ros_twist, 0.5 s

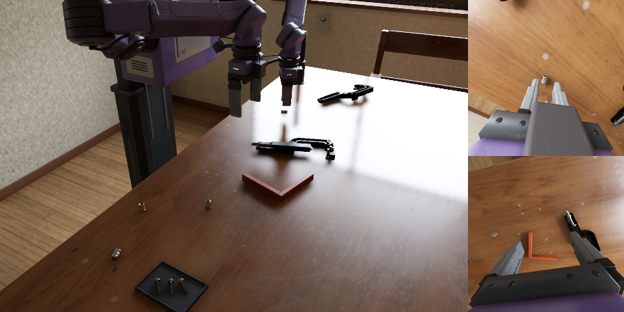R 440 -220 182, 0 0 -100, 0 100 0, 94. L 410 124 52, 0 1 -100, 47 -88 -1, 30. Camera 874 -1033 600, -43 73 -53, 87 50 -1

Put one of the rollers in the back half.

right_twist: {linear: {x: 0.000, y: 0.000, z: 0.000}, angular: {x: 0.00, y: 0.00, z: 0.00}}
right_gripper: {position: 0.094}
left_twist: {linear: {x: -0.002, y: -0.003, z: -0.010}, angular: {x: 0.00, y: 0.00, z: 0.00}}
left_gripper: {position: 0.030}
